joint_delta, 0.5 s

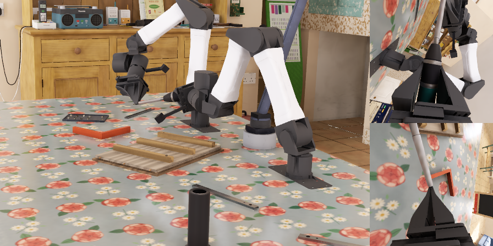R joints -44 -4 130 59 43 10, 278 -331 92, 46 56 -68, 64 32 70, 1. L joints 71 27 131 -70 59 -71, 181 -218 125, -21 -98 2, 32 -5 95, 34. Camera 938 1542 473, -40 -89 -22, -92 40 2

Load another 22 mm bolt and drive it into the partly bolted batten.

R493503508490469478499 L500500500499505497490
